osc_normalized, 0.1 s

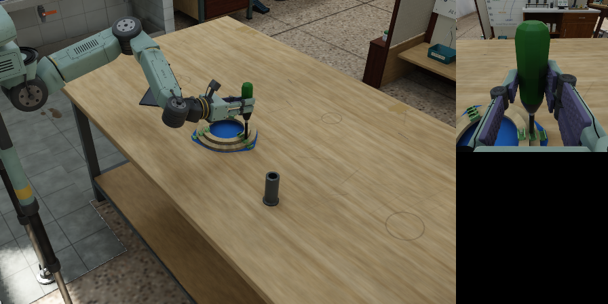R 756 -407 168, 97 -9 -20, -10 -100 1, 33. Base. Camera -43 -1311 927, 49 61 -62, 78 -63 0

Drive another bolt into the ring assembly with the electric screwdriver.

[-0.004, -0.005, -0.006, 0.000, 0.000, 0.000, 0.67, 0.000, 0.000, 0.000]
